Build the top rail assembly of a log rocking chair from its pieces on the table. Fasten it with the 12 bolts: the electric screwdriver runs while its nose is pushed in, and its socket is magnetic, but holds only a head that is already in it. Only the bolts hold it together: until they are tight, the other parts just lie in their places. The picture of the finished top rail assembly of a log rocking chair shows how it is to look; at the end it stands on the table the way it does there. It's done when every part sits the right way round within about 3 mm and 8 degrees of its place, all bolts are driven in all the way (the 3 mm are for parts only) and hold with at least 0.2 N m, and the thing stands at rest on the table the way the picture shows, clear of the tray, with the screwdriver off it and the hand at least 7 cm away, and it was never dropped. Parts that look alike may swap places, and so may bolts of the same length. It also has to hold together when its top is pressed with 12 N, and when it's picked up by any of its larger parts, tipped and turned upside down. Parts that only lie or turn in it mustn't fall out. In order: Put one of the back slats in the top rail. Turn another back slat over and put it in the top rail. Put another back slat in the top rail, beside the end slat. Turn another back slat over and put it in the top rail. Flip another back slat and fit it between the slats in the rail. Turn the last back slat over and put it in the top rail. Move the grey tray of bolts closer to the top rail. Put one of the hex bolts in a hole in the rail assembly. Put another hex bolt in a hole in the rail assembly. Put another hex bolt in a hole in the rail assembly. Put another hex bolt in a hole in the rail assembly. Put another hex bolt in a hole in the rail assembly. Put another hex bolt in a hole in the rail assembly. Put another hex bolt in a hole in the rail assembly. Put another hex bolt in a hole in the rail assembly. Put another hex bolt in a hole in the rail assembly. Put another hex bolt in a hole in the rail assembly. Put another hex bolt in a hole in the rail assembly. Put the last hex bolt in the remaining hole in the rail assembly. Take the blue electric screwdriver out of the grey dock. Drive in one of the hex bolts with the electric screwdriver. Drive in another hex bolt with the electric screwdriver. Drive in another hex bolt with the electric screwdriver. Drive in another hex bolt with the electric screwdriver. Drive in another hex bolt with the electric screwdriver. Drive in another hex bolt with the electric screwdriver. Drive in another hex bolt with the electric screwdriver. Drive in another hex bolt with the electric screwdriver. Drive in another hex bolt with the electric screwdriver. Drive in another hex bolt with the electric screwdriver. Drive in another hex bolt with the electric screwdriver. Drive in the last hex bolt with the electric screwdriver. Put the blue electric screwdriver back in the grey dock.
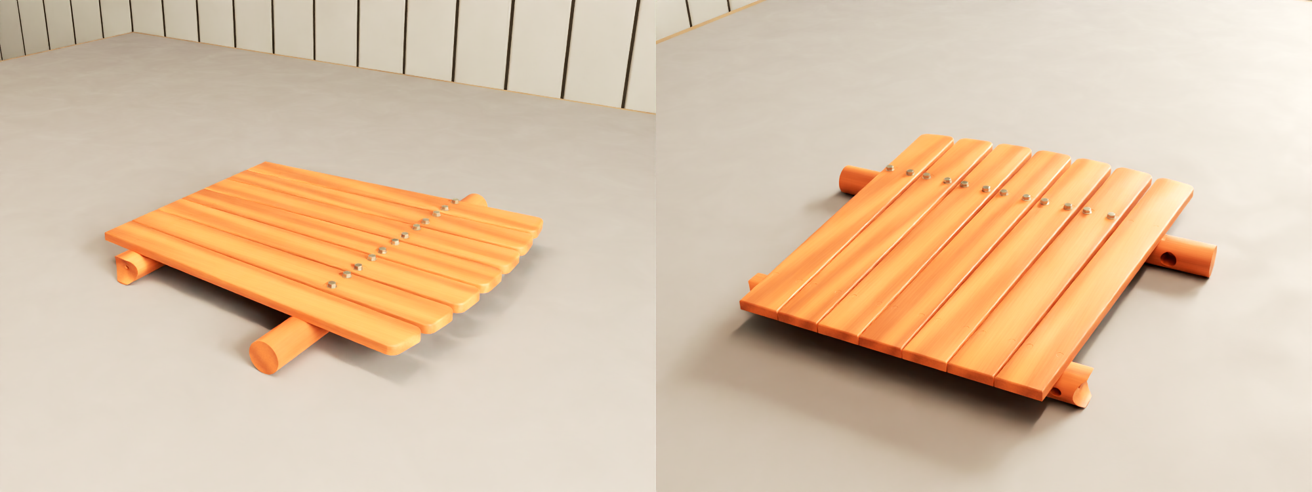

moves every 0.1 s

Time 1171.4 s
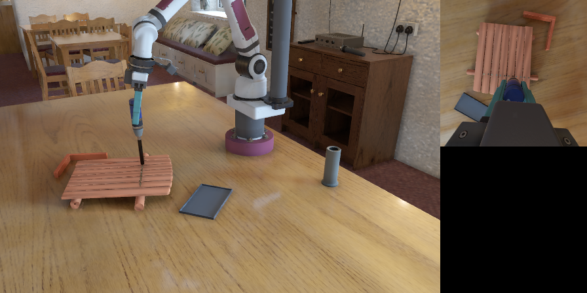C525 R438594507479598498489499599030

R500502500
R500504500
R500506500
R500506500
R500505500
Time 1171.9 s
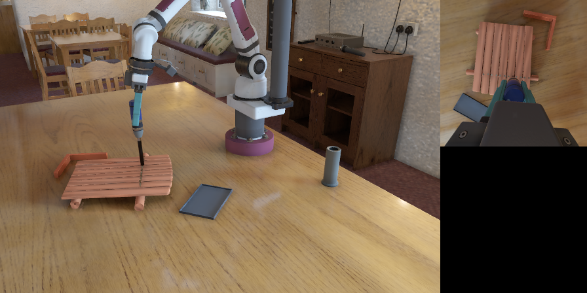C525 R437595507479598499489499599030

R500505500
R500503500
R500503500
hold
hold
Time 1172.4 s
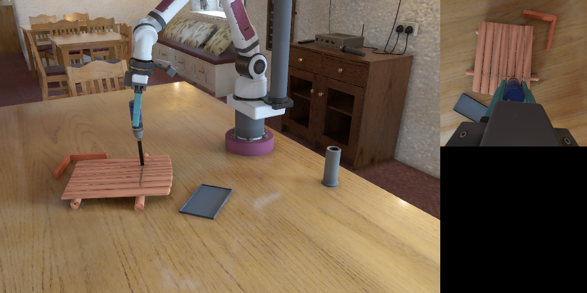C525 R437595507479598499489499599030

R500504500
hold
hold
hold
R499503501500500500500
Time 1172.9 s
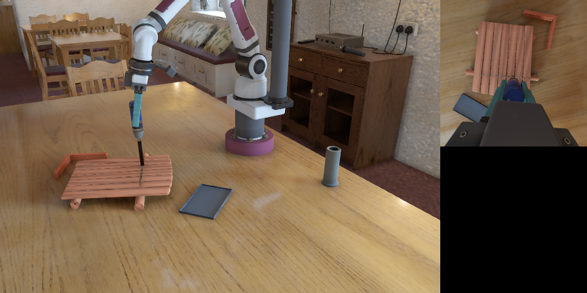C525 R437595507479598499489499599030

hold
R500504500
hold
hold
hold
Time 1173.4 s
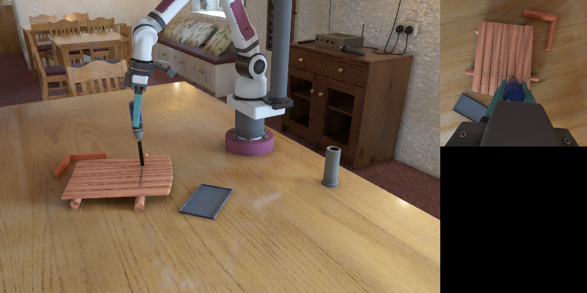C525 R437596507479598499489499599030

hold
hold
R499504500
hold
hold
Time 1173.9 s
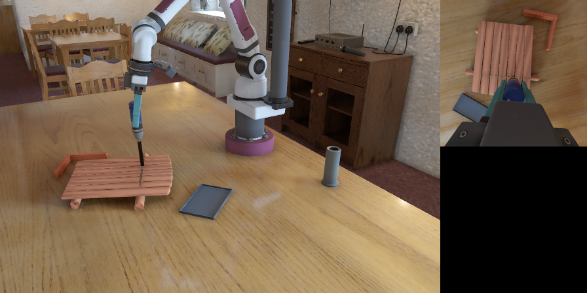C525 R437596507480598499489499599030

R500503501
hold
hold
R500504500
hold
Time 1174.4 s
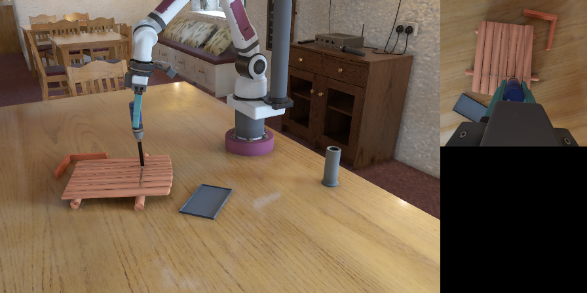C525 R437596507479598498489499599030

hold
hold
hold
hold
hold
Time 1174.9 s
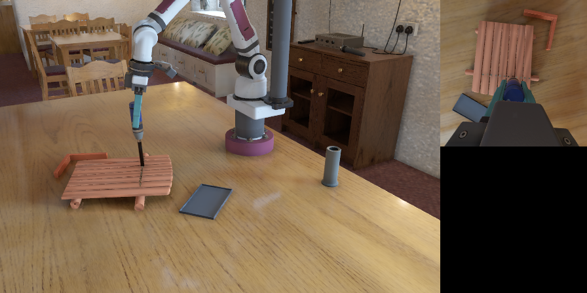C525 R437596507479598498489499599030

R500504500
hold
hold
hold
hold
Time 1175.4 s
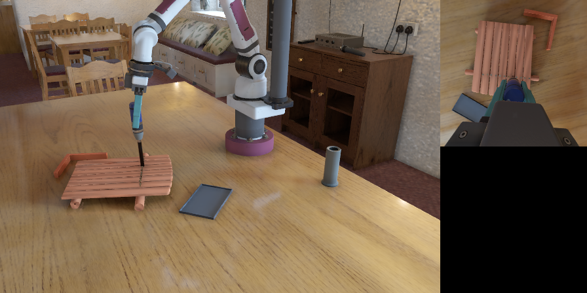C525 R437596507479598499489499599030

hold
hold
R500504500
hold
hold
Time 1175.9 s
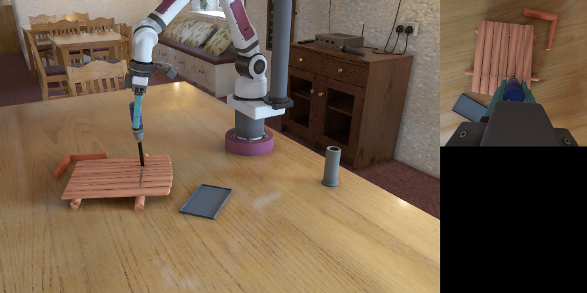C525 R437597507479598499489499599030

hold
hold
hold
hold
hold
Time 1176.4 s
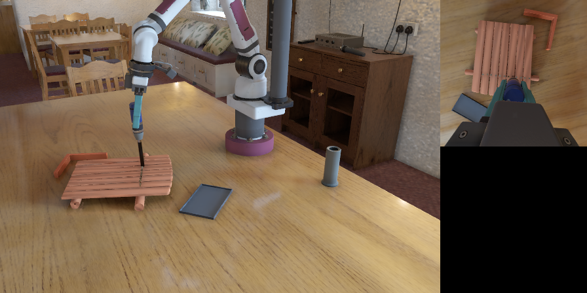C525 R437597507479598499489499599030

hold
hold
hold
hold
hold
hold
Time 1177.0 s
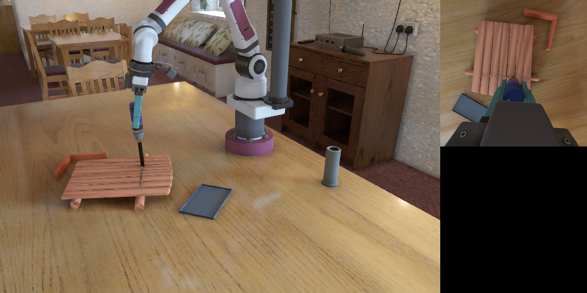C525 R437597507479598499489499599030

hold
hold
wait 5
R500503501
R500500501
R500498500501500500500
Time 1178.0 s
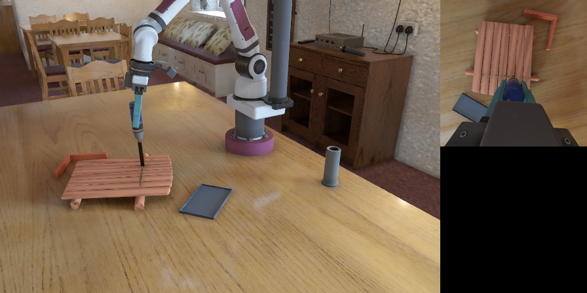C525 R437596507479598498489499599030

R501499496504500500500
R502501491508500501500
R502502485512500502500
R502503482514500502500
R502503481513500502500
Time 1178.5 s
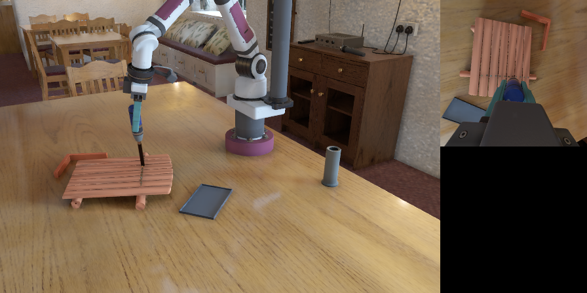C525 R438596500477595520490477597030

R502503482512500502500
R501503484509499501500
R500502487507499501500
R500503489506499502500
R501502491506500502500
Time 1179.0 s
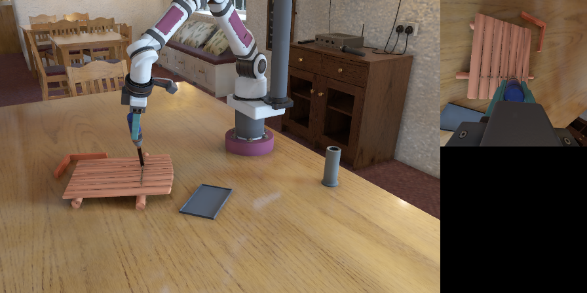C525 R439597492475590536490460591030

R501501494505500501500
R500501496504500501500
R500499498
R500496500499500500500
R499492502497499499500
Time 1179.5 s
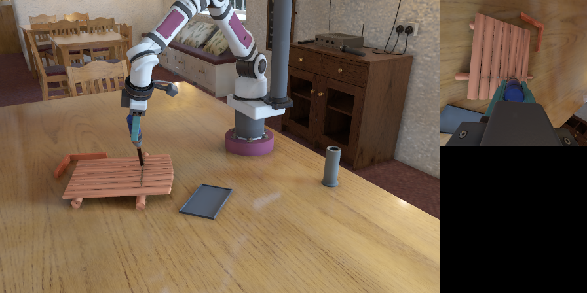C525 R439596491474588539490458590030

R499491505495500499500
R498491511491500499500
R496492516486500498500
R496492518483500497500
R496493519483500498500
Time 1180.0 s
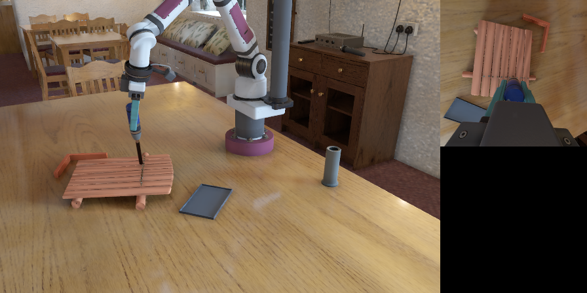C525 R437593499477596517489480597030

R496496519483500498500
R496496518484500498500
R498497511490501499500
R499498504
R500499501501500500490
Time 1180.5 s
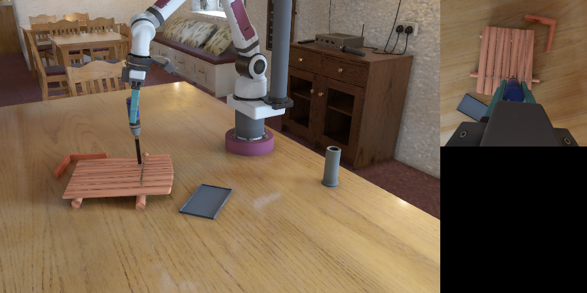C525 R436592505479598498489499599030

R500499500501500500490
R500500500500500500490
R500500500
hold
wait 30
R502499499
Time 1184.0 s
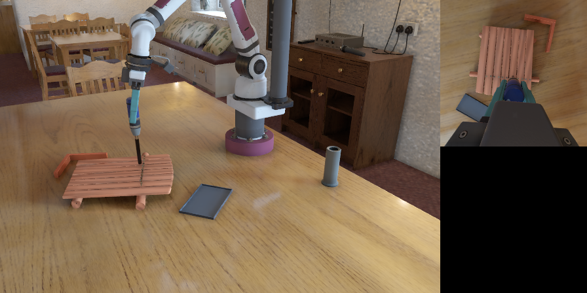C525 R436592505479598498489499599030

R503499497
R504499496
R505499496
R505500496
R503501497
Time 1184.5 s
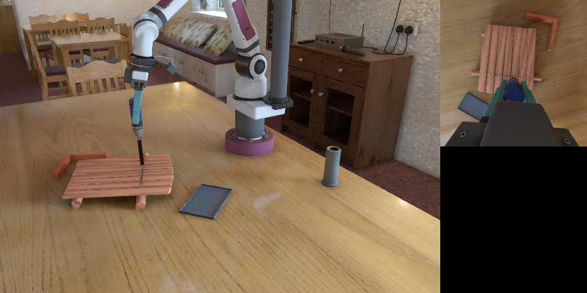C525 R438592503479598499489499599030

R501501499
R500501500
R500502500
R500502499
R499501499
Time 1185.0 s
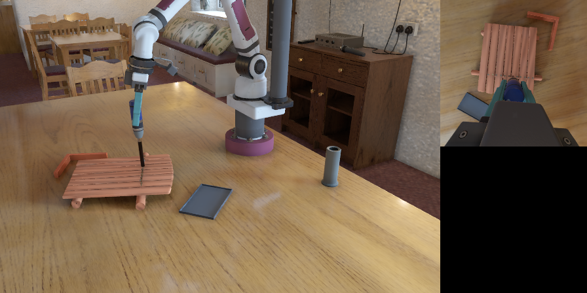C525 R438593503479598499489499599030

R499502500
R500504500
R500506500
R499506500
R499505500
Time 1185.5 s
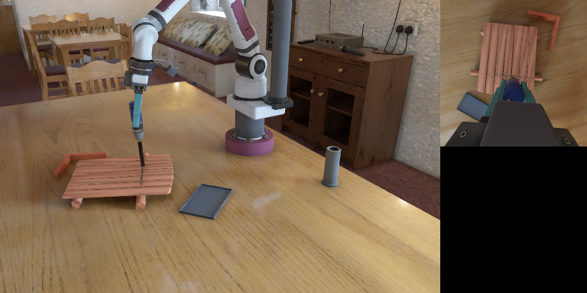C525 R438594503480598499489499599030

R500505500
hold
hold
hold
R500504500
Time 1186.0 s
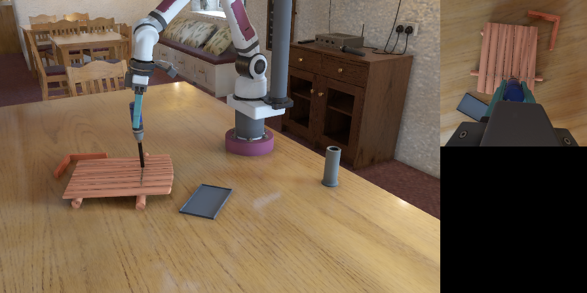C525 R438595503479598499489499599030

hold
R499504500
hold
hold
hold
